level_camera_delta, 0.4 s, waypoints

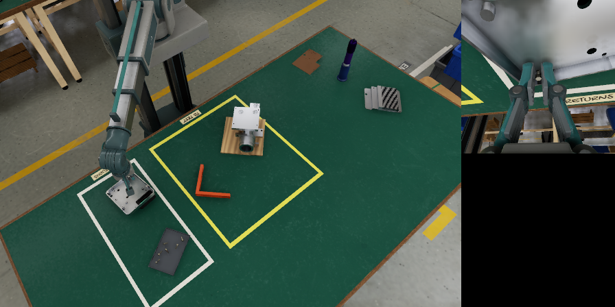R -451 1157 653, -9 97 24, -89 3 -45, 8. Base. Camera 1185, -4 84 55, 100 5 0

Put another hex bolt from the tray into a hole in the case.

R500499500501500500515 B500500500
